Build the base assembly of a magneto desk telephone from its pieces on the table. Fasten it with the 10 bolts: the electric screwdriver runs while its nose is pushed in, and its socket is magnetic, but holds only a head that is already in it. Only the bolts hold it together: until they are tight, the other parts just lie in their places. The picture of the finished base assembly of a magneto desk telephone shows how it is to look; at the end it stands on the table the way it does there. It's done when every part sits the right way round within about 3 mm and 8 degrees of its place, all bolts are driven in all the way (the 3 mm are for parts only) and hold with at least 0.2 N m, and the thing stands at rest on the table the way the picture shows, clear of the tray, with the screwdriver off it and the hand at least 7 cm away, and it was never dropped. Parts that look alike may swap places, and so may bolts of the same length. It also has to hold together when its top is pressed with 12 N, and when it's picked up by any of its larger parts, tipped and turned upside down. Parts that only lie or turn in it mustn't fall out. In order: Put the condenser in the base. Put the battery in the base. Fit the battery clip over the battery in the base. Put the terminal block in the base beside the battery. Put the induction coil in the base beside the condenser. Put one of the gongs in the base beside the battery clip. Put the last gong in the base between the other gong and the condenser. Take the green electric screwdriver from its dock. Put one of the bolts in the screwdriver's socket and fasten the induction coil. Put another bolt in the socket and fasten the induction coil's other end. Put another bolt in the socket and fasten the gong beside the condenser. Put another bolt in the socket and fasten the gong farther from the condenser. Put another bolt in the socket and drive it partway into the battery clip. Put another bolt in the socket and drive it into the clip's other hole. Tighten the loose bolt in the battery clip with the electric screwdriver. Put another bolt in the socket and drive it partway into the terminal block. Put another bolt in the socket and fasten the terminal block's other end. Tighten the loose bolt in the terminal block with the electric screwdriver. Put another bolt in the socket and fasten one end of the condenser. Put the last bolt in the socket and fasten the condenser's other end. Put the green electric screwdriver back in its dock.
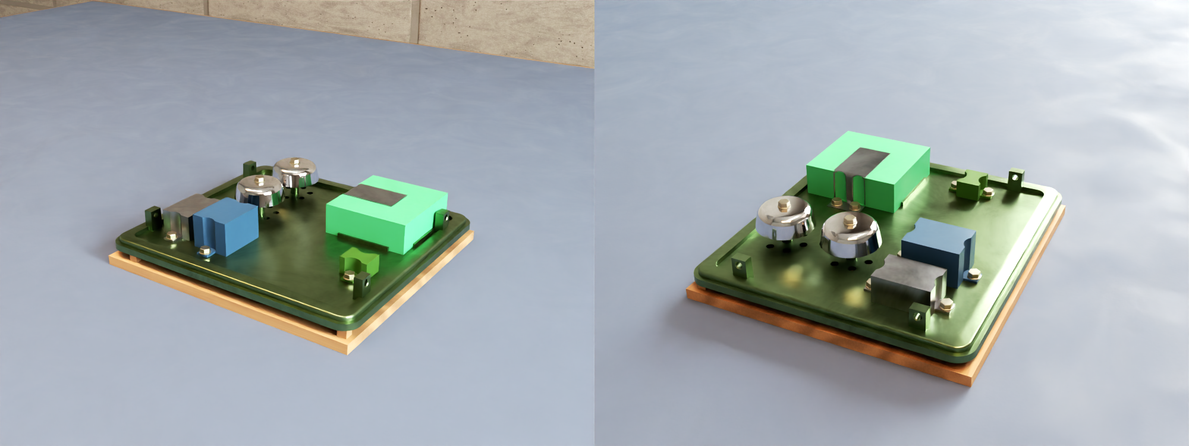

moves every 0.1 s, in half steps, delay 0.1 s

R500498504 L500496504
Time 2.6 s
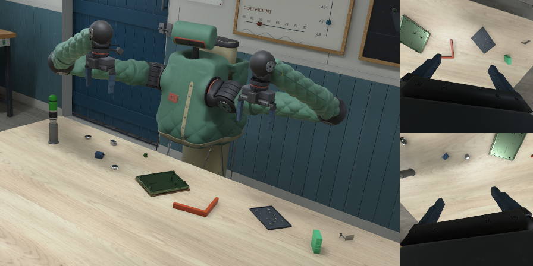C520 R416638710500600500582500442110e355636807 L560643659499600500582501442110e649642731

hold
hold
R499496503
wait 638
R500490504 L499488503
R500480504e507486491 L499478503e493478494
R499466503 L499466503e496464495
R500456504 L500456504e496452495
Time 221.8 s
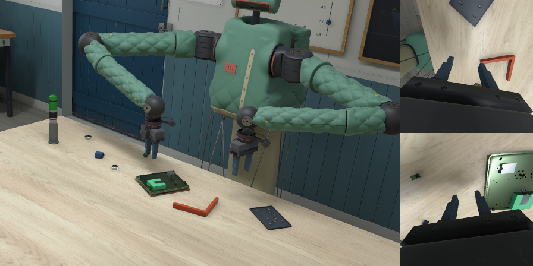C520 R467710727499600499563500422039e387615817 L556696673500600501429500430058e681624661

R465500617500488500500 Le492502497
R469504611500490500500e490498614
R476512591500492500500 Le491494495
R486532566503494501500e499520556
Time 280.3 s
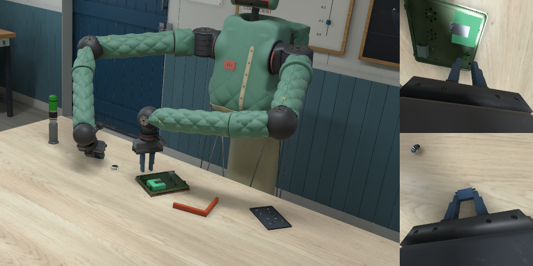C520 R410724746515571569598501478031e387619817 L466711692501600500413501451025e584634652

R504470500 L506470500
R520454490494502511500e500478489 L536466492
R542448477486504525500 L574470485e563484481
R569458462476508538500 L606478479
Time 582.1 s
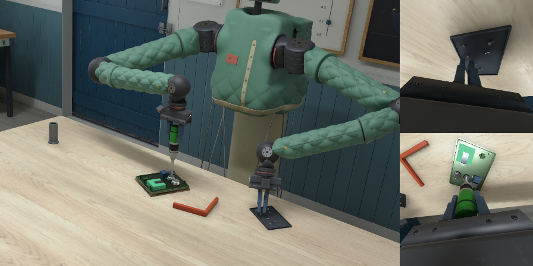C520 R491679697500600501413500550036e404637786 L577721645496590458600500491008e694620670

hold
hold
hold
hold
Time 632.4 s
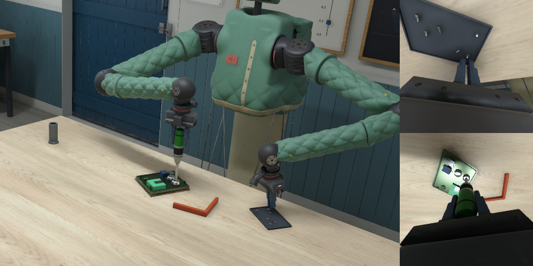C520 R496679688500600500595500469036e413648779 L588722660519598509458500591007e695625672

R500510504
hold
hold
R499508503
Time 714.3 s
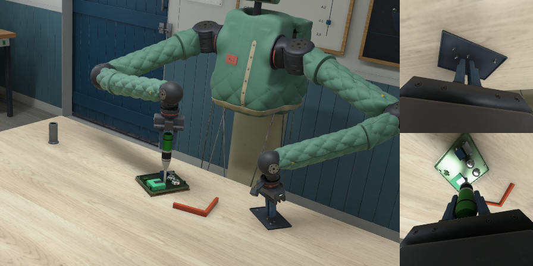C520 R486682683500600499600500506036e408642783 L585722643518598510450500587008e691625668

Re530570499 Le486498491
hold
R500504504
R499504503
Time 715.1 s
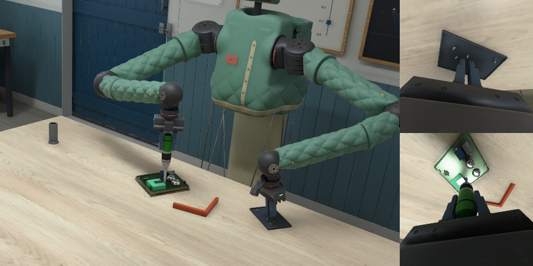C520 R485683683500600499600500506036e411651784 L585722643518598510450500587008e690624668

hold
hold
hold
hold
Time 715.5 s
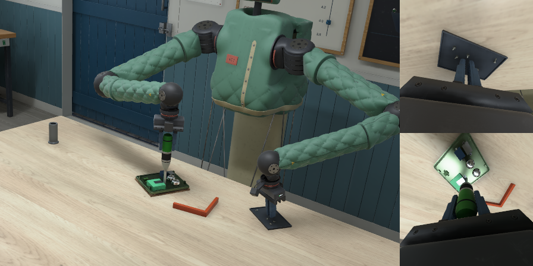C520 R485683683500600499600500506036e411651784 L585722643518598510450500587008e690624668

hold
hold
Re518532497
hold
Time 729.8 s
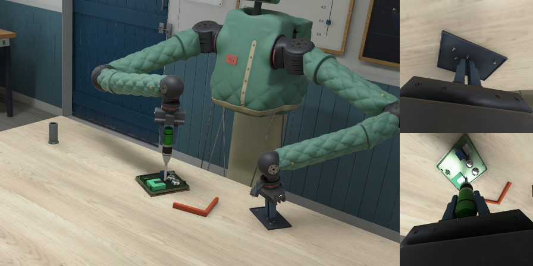C520 R486676683500600499600500506036e409643782 L585722642518598511449500586008e690624668

L501506502
L499506503
L499508503
hold
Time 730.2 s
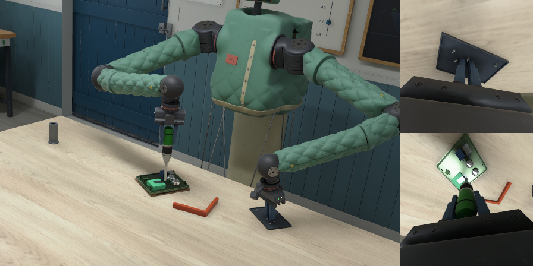C520 R486676683500600499600500506036e409643782 L585725642518598511448500586008e689625668

L499496503
L501496502
hold
hold
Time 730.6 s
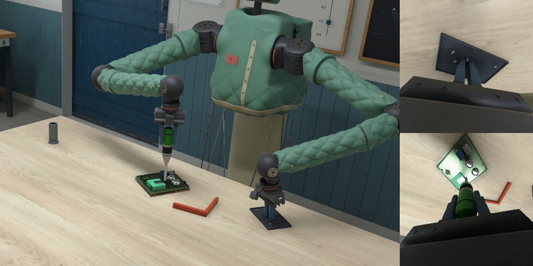C520 R486677683500600500600500506036e409644782 L585725642518598511448500586008e689625668

hold
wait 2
L499496503500500500503
L499496503499500498503
L499496503499500498503
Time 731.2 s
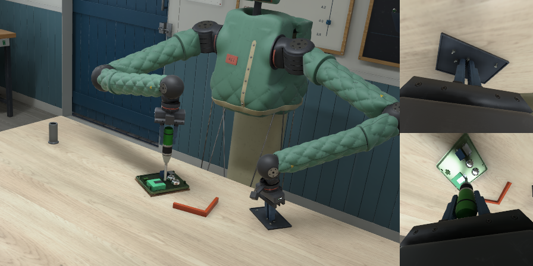C520 R486676683500600499600500506036e409643782 L585725642518598511448500586008e689625668

hold
L500496504500500500496
hold
hold
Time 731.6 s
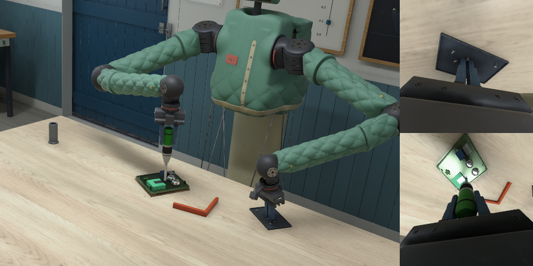C520 R486676683500600499600500506036e409643782 L585725642518598511448500586004e689625668

L499496503500500500495
hold
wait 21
R499492503 L501494502
R501478502e496472489 L501482502
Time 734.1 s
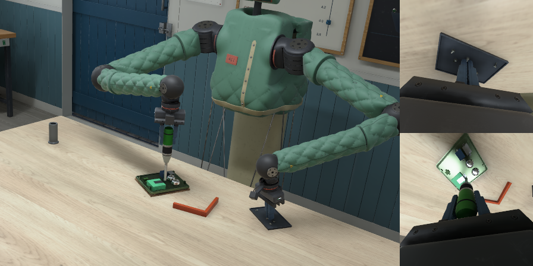C520 R486676683500600499600500506036e409643782 L584725642518598511448500586002e689625668

R509462501500494500500e494446479 L494470507497500503500
R538448493500476500500 L470460523483496511500
R571444484500458500500 L445460539470490521500
R594444477500446500500e547468419 L422470548460486529500
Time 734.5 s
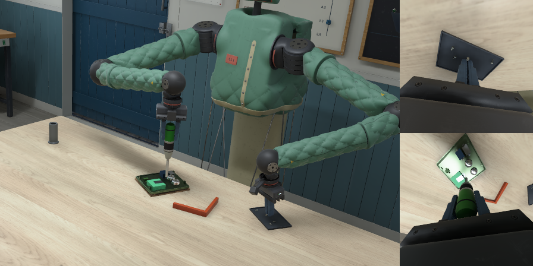C520 R489671683500600500599500513036e408636779 L582720644515599507447502585002e691624668

R601444472498440501500e547436414 L409482552456486535500
R600448471498438501500e548422416 L403488554454486540500
R594452471499440498500 L404484556454486542500
R583464475499448498500 L406484561457486543500
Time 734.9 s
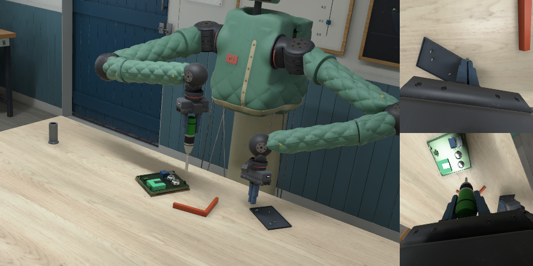C520 R508661677500600499586501551036e417624763 L565716653494597478437513577002e690626668

R563476481499460498500 L404482562458486545500
R535494490498476501500 L407478563458488547500
R513506499498488501500e514502486 L409474563458488547500
R502506506 L414474558460490546500
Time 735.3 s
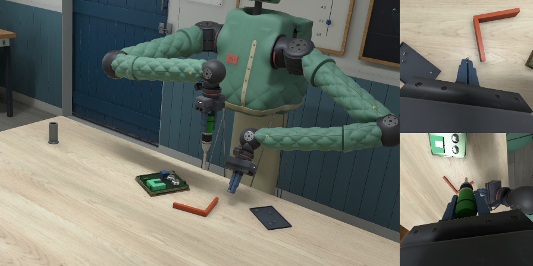C520 R522657672500600500568500574036e426620753 L546713665469580449426513566002e683639668

R500498504 L413478552462492545500e433590505
L422482531470494538500
L435488511479496528500
L459494495
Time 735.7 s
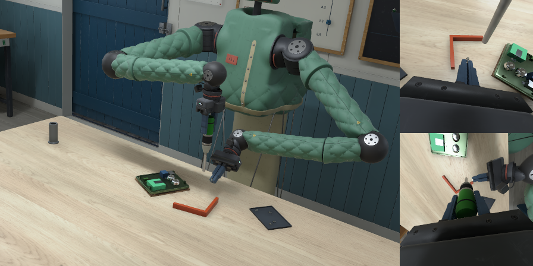C520 R522658673500600499566501575036e426620753 L529708675452553430419505559002e670656669

L476494488495500504500
hold
hold
hold
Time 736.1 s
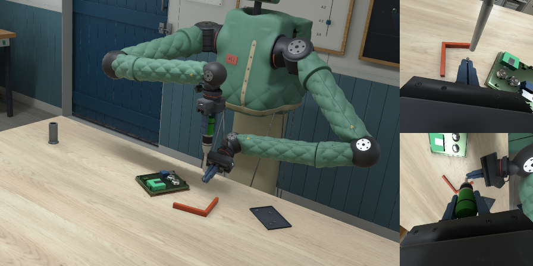C520 R522658672500600499566501575036e426620752 L523708673450547427419503558002e666660668

hold
hold
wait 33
R501502502
R501510502
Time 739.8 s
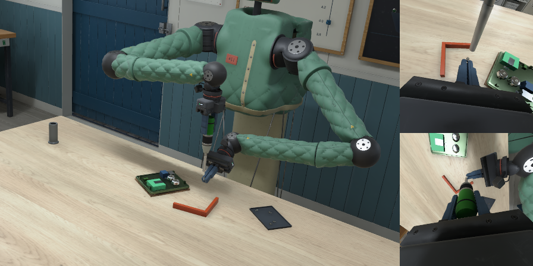C520 R522658673500600499566501575036e426620753 L523708673450547427419503558002e666660668

R501516504
R501518504
R501514504
R501506502 L499496503
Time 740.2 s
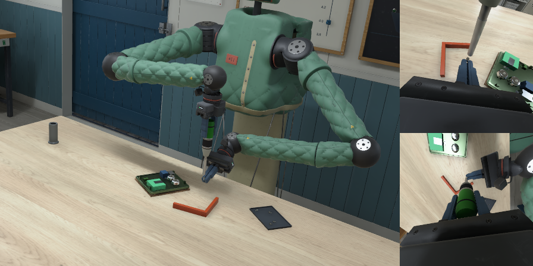C520 R522662672500600499566501575036e426622753 L523708673450547427419503558002e666660668

R501500502
hold
hold
hold
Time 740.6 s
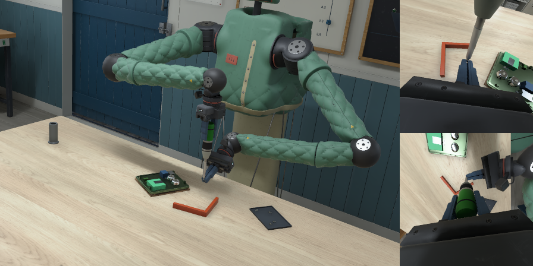C520 R523664672500600499566501575036e426623753 L523708673450547427419503558002e666660668

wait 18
R499498503
R499504503500498500500
R499506503500468500500
R497502503500426500500
R498500505500398500500
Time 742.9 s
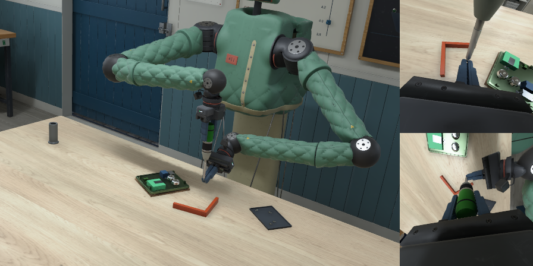C520 R523665672500600499560500580036e426623753 L523708673450548428419503558002e666660668

R498500505500388500500e500482496
R500498504501388502500
R499496503501384502500
R499498503499388503500
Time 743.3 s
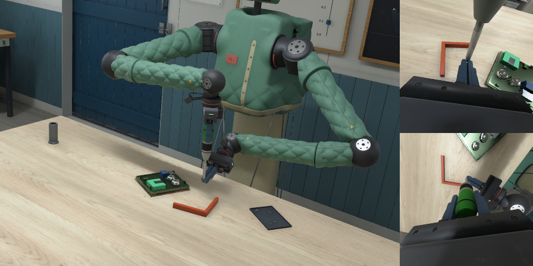C520 R522665672501600500489500599036e425619753 L523708673450548428419503558002e666660668

R499498503500388500500
R497498503499388503500e504484494
R497496503499388503500
R498496501499386503500
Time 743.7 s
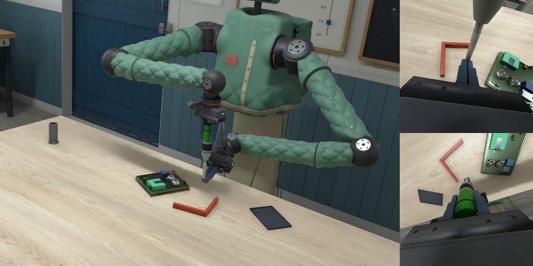C520 R522665672501600500421500561036e425617753 L523708673450547428419503558002e666660668

R498496501501388502500
R500496500499418503490
R499496503499462503490
R499496503499490503490
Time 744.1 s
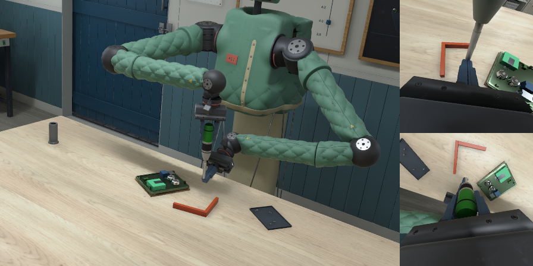C520 R522665672500600501400500493036e425614752 L523708673450547428419503558000e666660668

R499494503498500501490
hold
R499496503
hold
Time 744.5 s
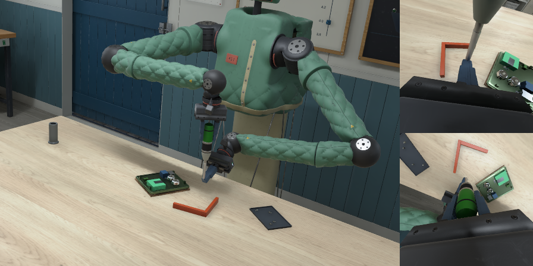C520 R522665672500600501401500489036e425614752 L523708673450547428419503558000e666660668

hold
hold
hold
hold
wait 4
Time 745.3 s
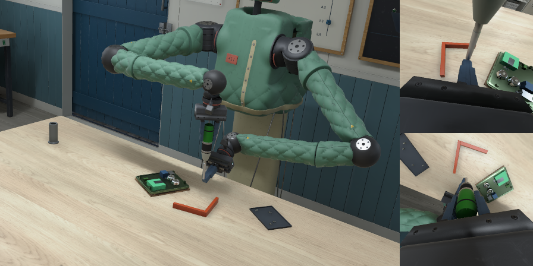C520 R522665672500600500401500489036e425614752 L523708673450547427419503558000e666660668

hold
hold
hold
hold
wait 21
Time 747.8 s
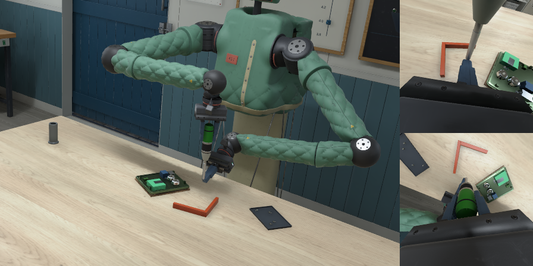C520 R522665672500600500401500489036e425614752 L523708673450547427419503558000e666660668

hold
hold
hold
hold
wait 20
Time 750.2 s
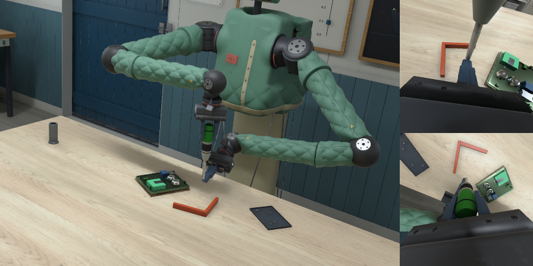C520 R522665672500600500401500489036e425614752 L523708673450547427419503558000e666660668

hold
hold
hold
hold
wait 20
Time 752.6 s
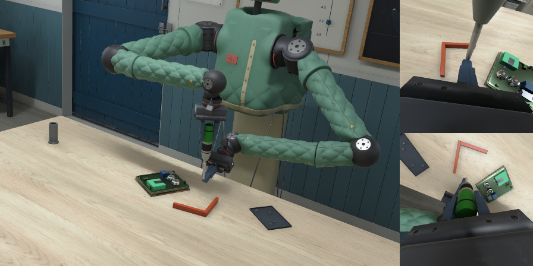C520 R522665672500600500401500489036e425614752 L523708673450547427419503558000e666660668

hold
hold
hold
hold
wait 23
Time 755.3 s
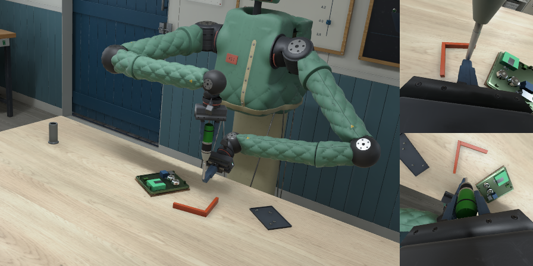C520 R522665672500600500401500489036e425614752 L523708673450547427419503558000e666660668

hold
hold
hold
hold
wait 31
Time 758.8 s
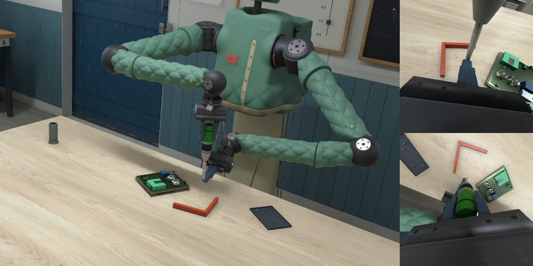C520 R522665672500600500401500489036e425614752 L523708673450547427419503558000e666660668

hold
hold
hold
hold
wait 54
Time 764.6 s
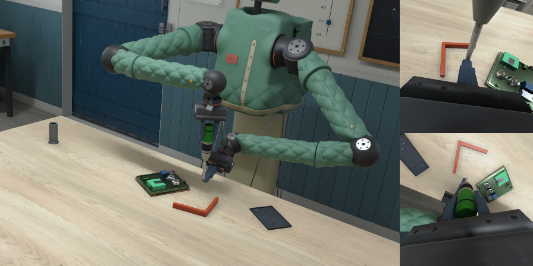C520 R522665672500600500401500489036e425614752 L523708673450547427419503558000e666660668

hold
hold
hold
hold
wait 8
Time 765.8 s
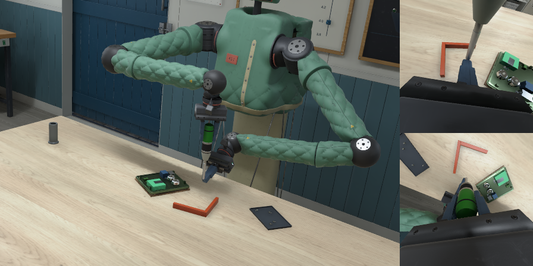C520 R522665672500600500401500489036e425614752 L523708673450547427419503558000e666660668

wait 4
L499496503500500500514
L499496503500500500511
hold
hold
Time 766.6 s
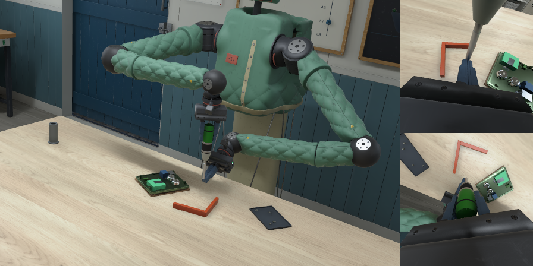C520 R522665672499600500401499489036e425614752 L523707673450547428419503558010e666660668

hold
L506498510
L513498523
R495488504 L529498534507494506500
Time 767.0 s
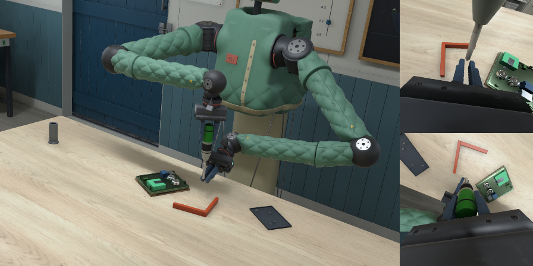C520 R522665672500600500401500489036e425614752 L523708673450547428419503558011e666660669

R490478506 L543498539517488517500
R465480516500502500500 L546502524530480527500
R435496526500506500500 L538502502539474532500
R409510537500508500500 L529504486542470535500
